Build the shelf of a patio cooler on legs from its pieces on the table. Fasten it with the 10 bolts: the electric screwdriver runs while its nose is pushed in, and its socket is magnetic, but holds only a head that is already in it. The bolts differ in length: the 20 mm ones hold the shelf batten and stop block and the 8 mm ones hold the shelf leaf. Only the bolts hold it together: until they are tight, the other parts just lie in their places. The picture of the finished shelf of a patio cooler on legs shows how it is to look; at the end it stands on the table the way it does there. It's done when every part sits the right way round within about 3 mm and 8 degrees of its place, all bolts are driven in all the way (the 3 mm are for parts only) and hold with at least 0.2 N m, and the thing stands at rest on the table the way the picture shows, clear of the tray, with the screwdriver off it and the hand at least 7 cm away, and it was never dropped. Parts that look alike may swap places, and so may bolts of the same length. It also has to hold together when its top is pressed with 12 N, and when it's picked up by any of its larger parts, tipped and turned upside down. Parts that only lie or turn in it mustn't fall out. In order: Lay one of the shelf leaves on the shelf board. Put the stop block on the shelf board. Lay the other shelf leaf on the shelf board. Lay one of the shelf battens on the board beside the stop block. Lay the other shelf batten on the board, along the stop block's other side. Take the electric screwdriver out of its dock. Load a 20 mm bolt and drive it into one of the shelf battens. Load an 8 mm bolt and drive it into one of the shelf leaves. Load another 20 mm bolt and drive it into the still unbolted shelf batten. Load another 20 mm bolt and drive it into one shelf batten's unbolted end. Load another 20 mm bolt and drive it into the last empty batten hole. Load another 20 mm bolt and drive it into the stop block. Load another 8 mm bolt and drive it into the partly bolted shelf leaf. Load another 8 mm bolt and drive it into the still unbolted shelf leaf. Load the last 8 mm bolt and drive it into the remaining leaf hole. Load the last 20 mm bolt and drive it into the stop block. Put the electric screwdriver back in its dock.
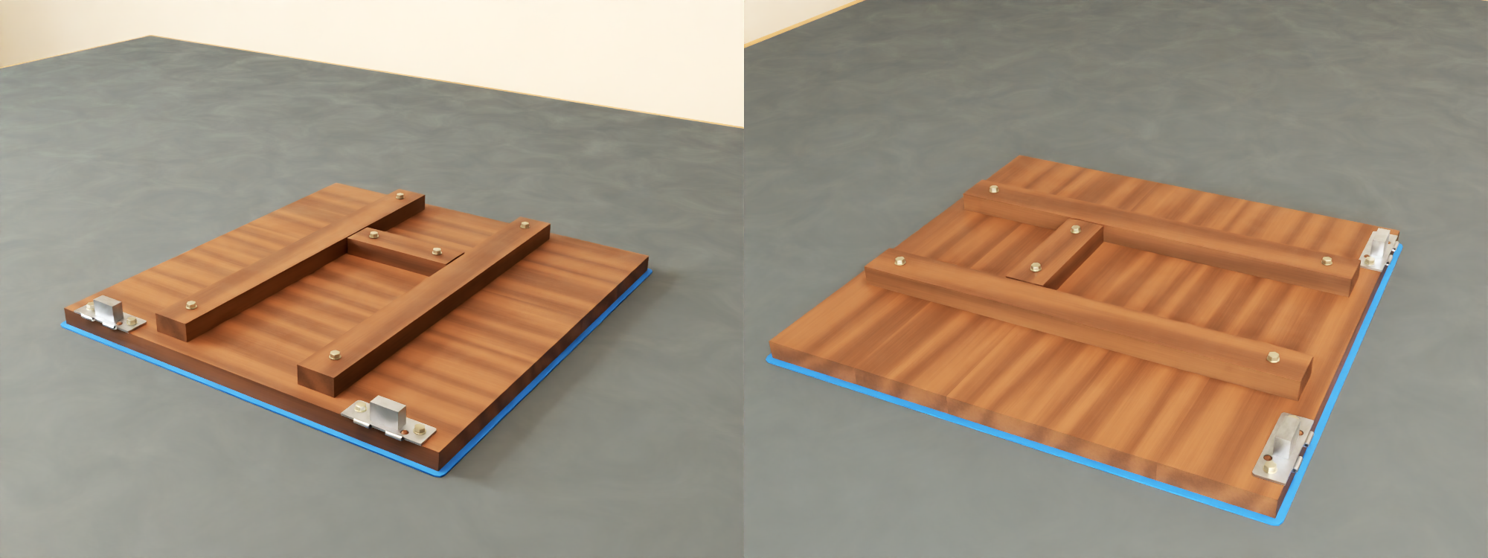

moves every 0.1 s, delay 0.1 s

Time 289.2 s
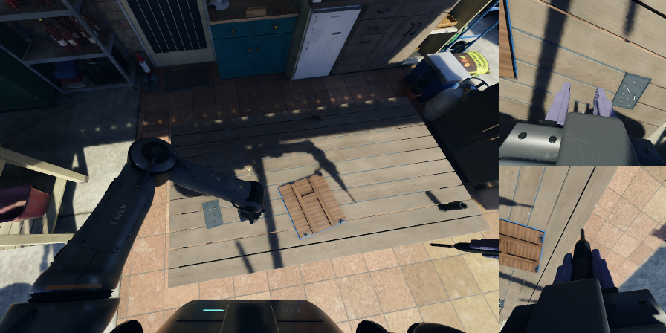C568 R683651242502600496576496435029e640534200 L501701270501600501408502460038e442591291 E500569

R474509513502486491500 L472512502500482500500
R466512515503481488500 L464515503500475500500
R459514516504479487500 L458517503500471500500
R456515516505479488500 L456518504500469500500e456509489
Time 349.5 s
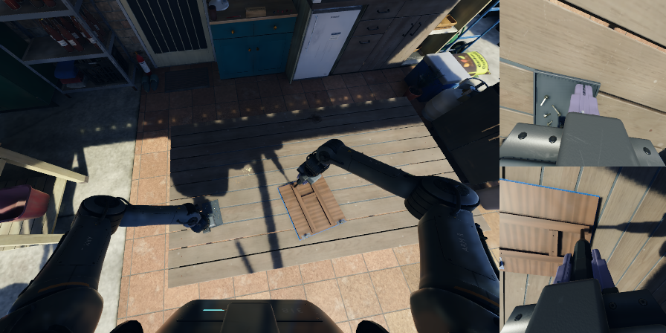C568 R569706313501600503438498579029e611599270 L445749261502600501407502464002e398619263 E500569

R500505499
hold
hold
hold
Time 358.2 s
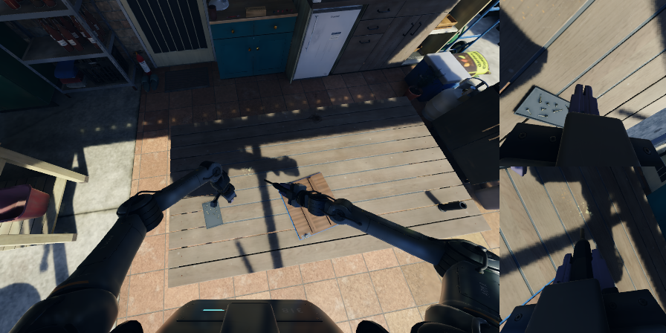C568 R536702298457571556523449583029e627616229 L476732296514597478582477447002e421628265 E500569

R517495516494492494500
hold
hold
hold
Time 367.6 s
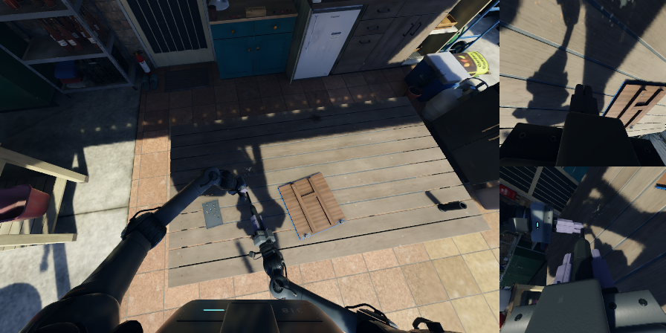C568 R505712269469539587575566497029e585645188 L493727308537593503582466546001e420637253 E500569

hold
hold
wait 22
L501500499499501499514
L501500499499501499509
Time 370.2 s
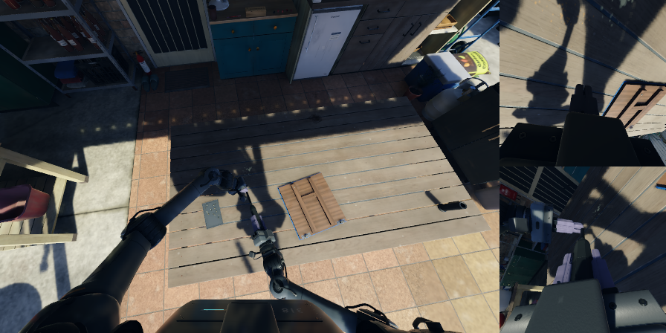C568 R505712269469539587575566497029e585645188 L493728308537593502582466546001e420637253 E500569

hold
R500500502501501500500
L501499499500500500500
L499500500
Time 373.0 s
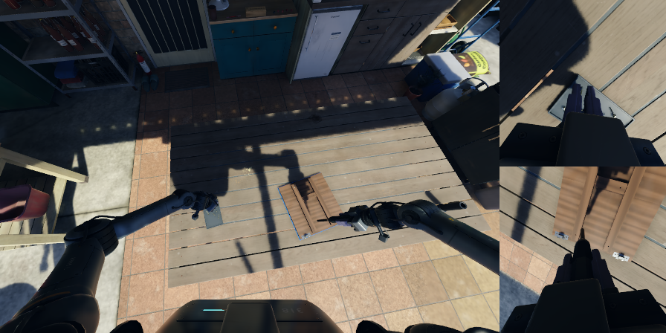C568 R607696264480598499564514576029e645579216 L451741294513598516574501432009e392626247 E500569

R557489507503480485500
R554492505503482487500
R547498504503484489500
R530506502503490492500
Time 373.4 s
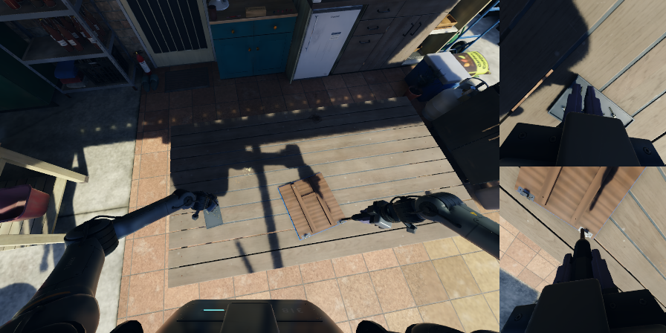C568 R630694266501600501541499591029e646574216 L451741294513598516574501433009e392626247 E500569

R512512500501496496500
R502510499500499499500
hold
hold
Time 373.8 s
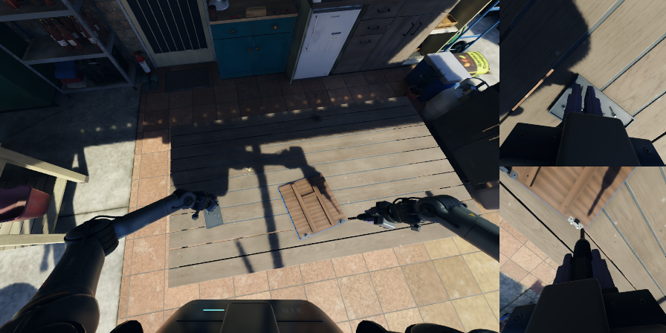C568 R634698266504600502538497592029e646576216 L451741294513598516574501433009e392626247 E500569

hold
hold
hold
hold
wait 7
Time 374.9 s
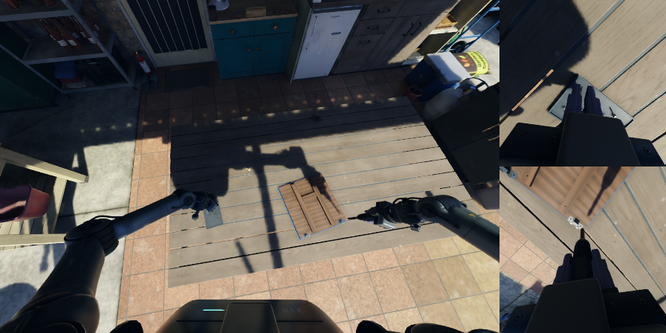C568 R634698266504600502538497592029e646576216 L451741294513598516574501433009e392626247 E500569

hold
hold
hold
hold
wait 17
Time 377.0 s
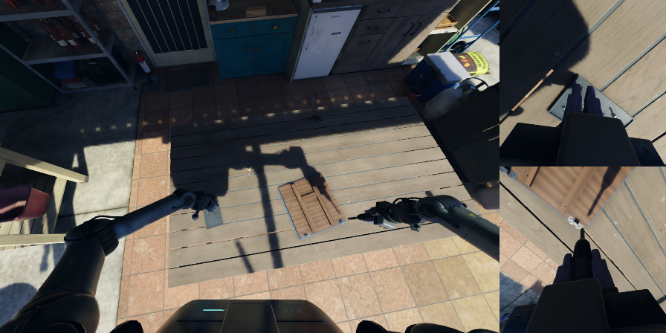C568 R634698266504600502538497592029e646576216 L451741294513598516574501433009e392626247 E500569

hold
hold
hold
hold
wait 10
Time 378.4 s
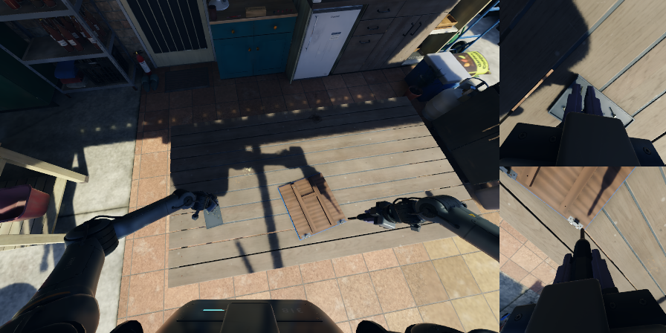C568 R634698266504600502538497592029e646576216 L451741294513598516574501433009e392626247 E500569

hold
R500504500 L500504500
R499513498 L500511499
R498518496 L500515498
R498518497 L500514498
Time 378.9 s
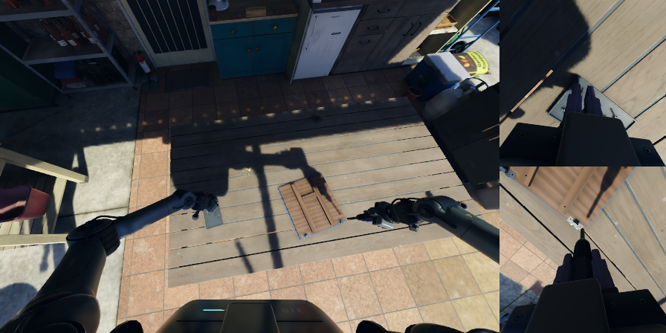C568 R633702265504600502538497592029e645580216 L451744294513598516574501433009e394628247 E500569

R499512500 L500509499
hold
R500500500
hold
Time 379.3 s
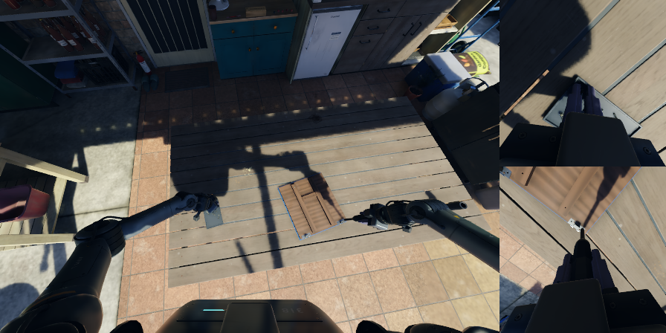C568 R633706265504600502538497592029e645583217 L451747293513598516574501433009e395629247 E500569

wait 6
R501499499
L501501501
R501499499
L501502500
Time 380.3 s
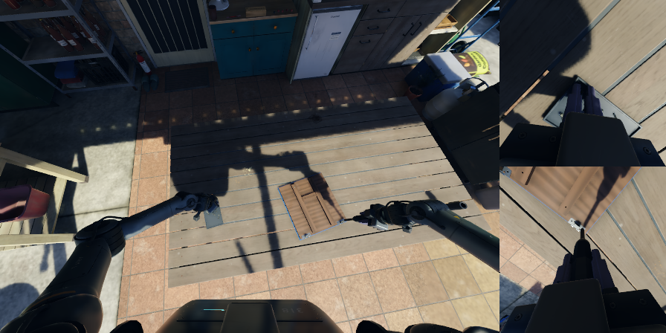C568 R633706264504600502538497592029e645582217 L451748294513598516574501433009e396629247 E500569

R500500500 L500503500500500501491
R500502500
R500502499
R500501499
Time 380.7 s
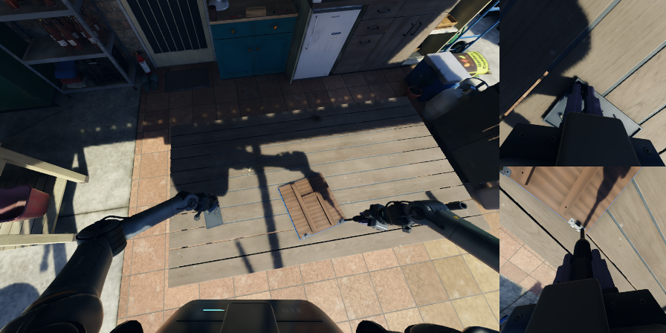C568 R633707264504600502538497592029e645583217 L451748294512598516574502433009e396629247 E500569

hold
hold
hold
hold
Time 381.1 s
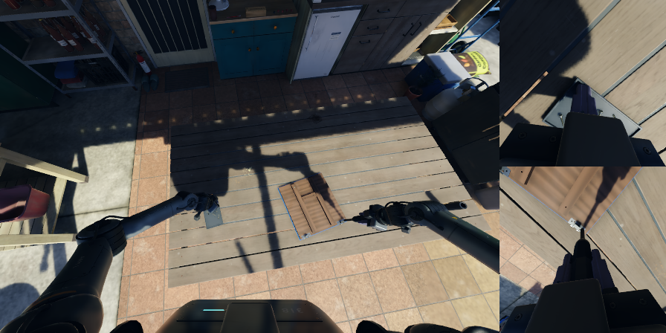C568 R633707264504600502538496592029e645583217 L451748294513598516574501432000e396629247 E500569

R501498500499499500500
hold
R500499500
hold
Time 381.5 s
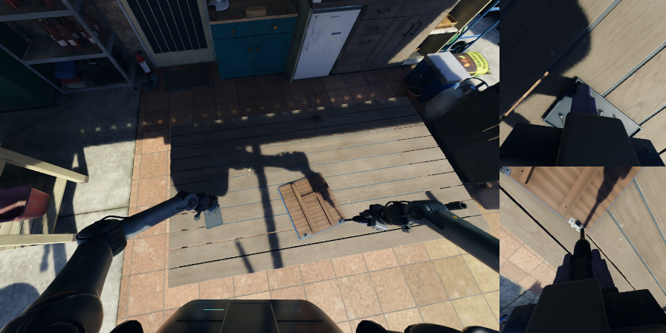C568 R633707264504600502537497593029e645583217 L451748294512598516574501433000e396629247 E500569

hold
hold
hold
hold
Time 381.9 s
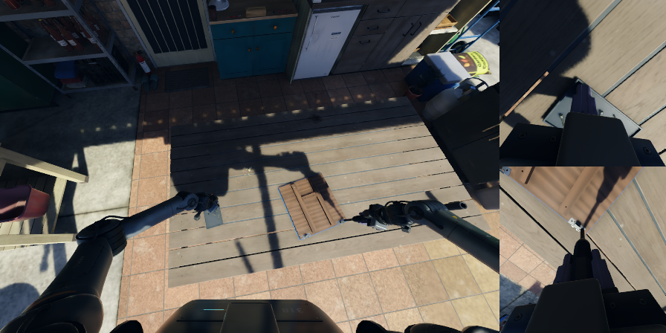C568 R633707264504600502537497593029e645583217 L451748294512598516574502433000e396629247 E500569

hold
R501501500
R501504500
R500506500
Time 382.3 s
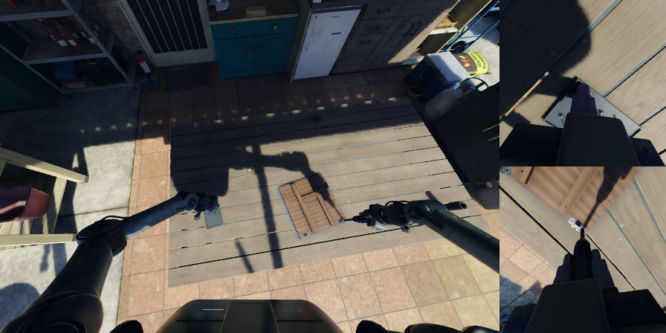C568 R633708264504600501537497593029e644584217 L451748294512598516574502433000e396629247 E500569

R500506499
hold
hold
R499504499
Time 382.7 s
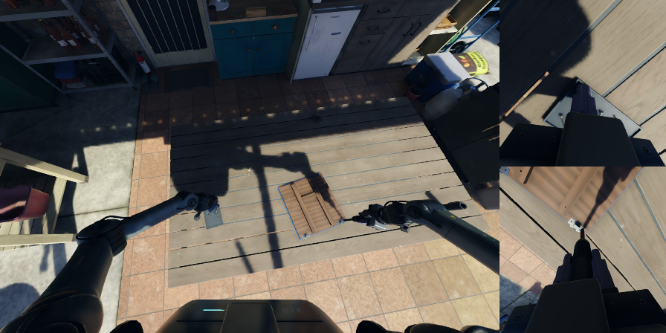C568 R633709265503600501537497593029e644585217 L451748294512598516574502433000e396629247 E500569

R499505499
hold
hold
hold
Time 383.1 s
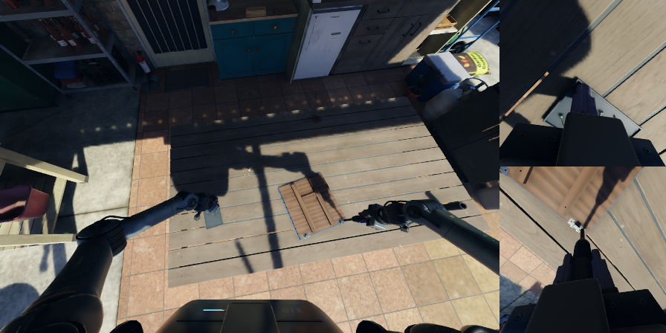C568 R633709265504600501537498593029e644585217 L451748294512598516574502433000e396629247 E500569

hold
R499505499
hold
hold
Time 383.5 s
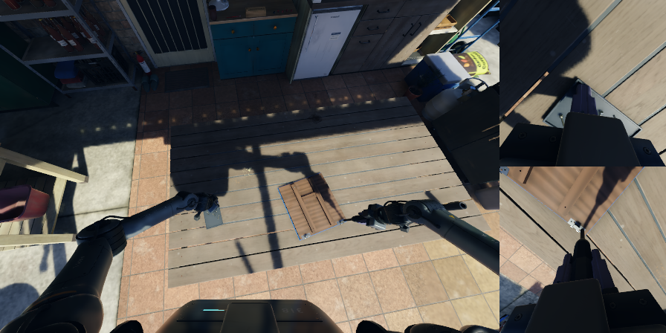C568 R633709265504600501537498593029e644585217 L451748294512598516574502433000e396629247 E500569

hold
hold
hold
R500504498
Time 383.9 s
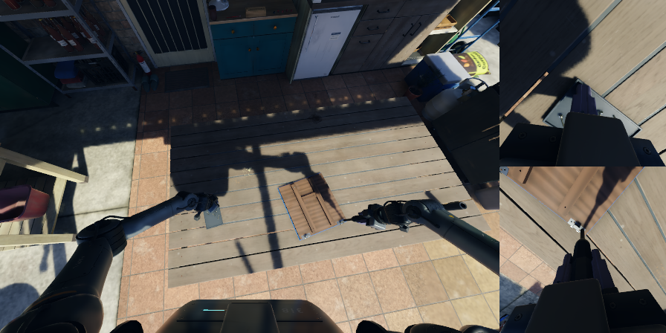C568 R633709265504600501537498593029e644586217 L451748294512598516574502433000e396629247 E500569

hold
hold
R499504499
hold
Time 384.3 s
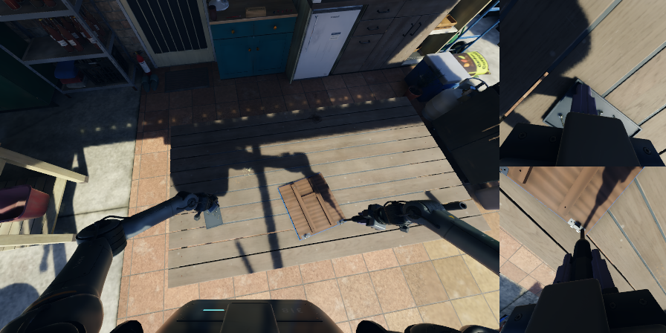C568 R633709265504600501537497593029e644585217 L451748294512598516574502433000e396629247 E500569

R499505499
hold
hold
hold
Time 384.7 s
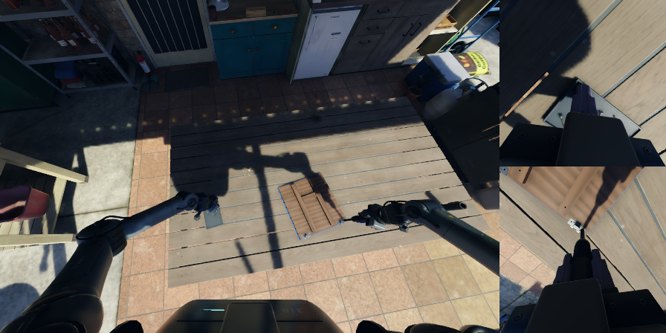C568 R633709265504600501537498593029e644586217 L451748294512598516574502433000e396629247 E500569

hold
hold
hold
hold
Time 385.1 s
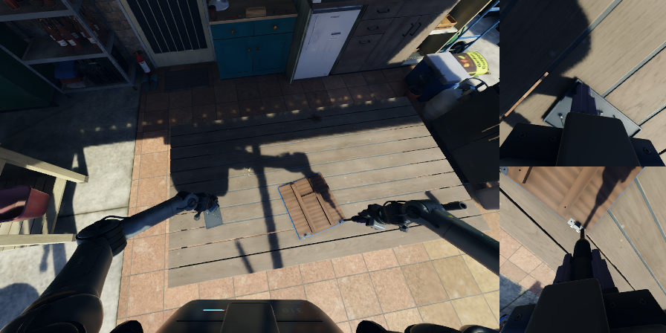C568 R633709265504600501537498593029e644586217 L451748294512598516574502433000e396629247 E500569

Re499505496
hold
hold
hold
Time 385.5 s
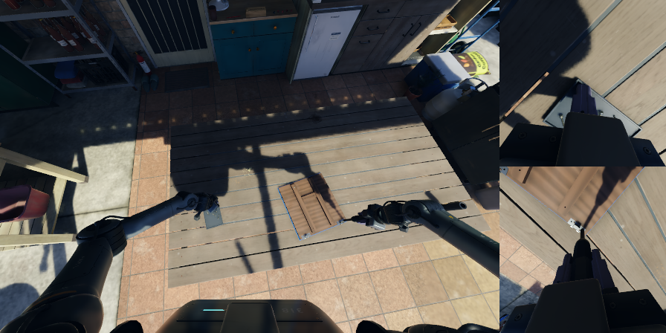C568 R633710265504600501537497593029e644587217 L451748294512598516574502433000e396629247 E500569

hold
hold
hold
hold
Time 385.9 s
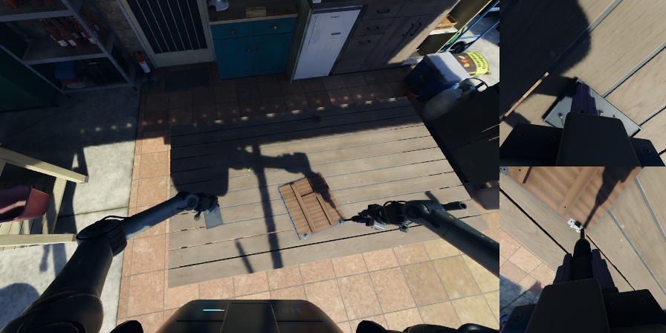C568 R633710265504600501537497593029e644587217 L451748294512598516574502433000e396629247 E500569

hold
hold
hold
hold
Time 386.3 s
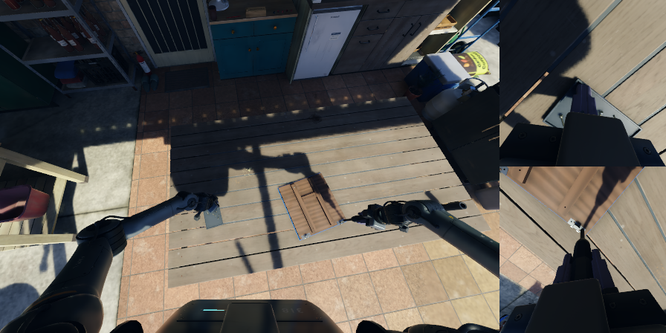C568 R633710265504600501537497593029e644587217 L451748294512598516574502433000e396629247 E500569

hold
hold
hold
hold
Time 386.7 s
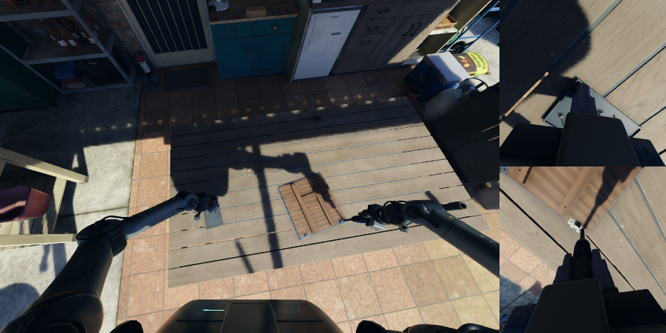C568 R633710265504600501537497593029e644587217 L451748294512598516574502433000e396629247 E500569

hold
hold
hold
hold
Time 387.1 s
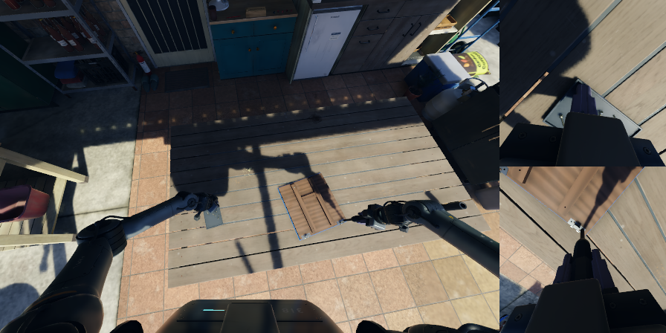C568 R633710265504600501537497593029e644587217 L451748294512598516574502433000e396629247 E500569

hold
hold
hold
hold
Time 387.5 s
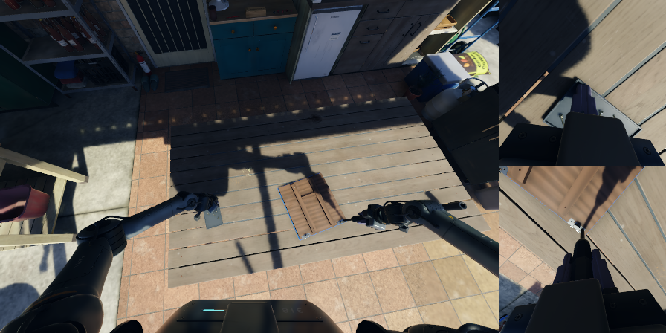C568 R633710265504600501537497593029e644587217 L451748294512598516574502433000e396629247 E500569

hold
hold
hold
hold
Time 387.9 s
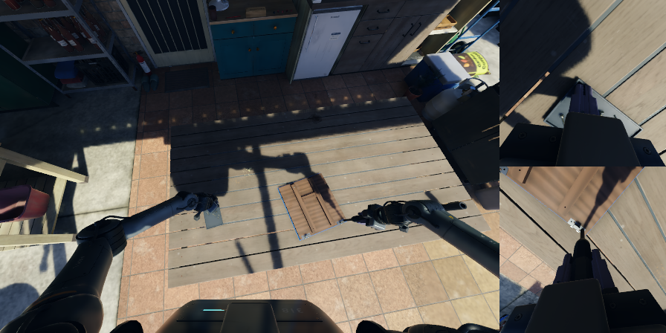C568 R633710265504600501537497593029e644587217 L451748294512598516574502433002e396629247 E500569

hold
hold
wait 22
L501502498500501499514
L501502498500501499510
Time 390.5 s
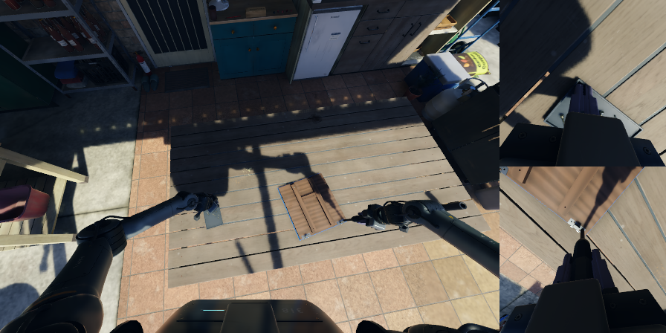C568 R633710265504600501537497593029e644587217 L451748294512598516574502433002e396629247 E500569

hold
hold
hold
hold
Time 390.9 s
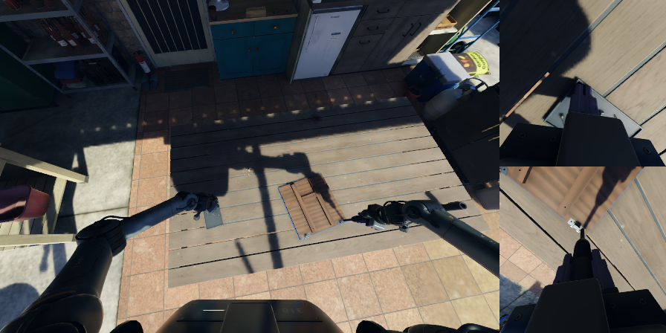C568 R633710265504600501537498593029e644587217 L451748294513598516573502432010e396629247 E500569

hold
R500497499 L500496498
R500486499 L500486497
R500479499 L499478498498501502500
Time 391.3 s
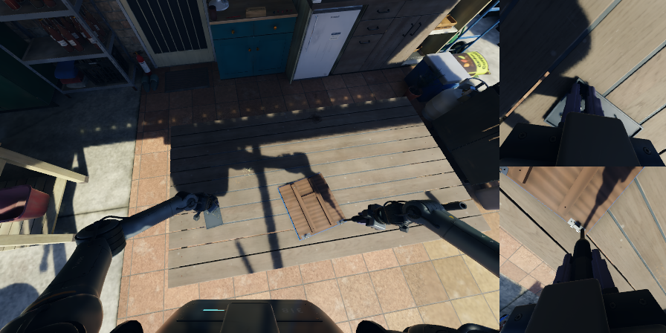C568 R633708265504600501537497593029e644584216 L451746293513598516573501432012e394628247 E500569

R500477501 L497477498495502505500e494489510
R501484501 L498490499496502504500
R500493500 L498507500
L499511498499500500503
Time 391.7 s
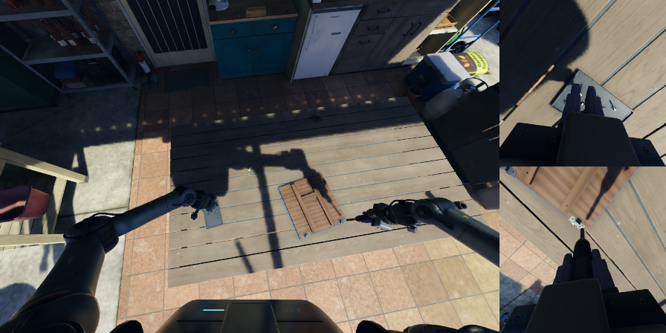C568 R633700264504600501537497593029e646578216 L450740293508599511572502430012e393626249 E500569

L500505500
hold
hold
L500500500500500500495
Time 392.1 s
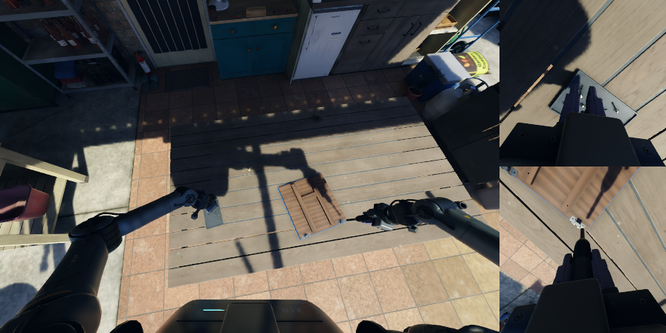C568 R633700264504600501537497593029e646578215 L450742293509599511572501430015e394626249 E500569

L500500500
hold
L500501500500500500505
hold
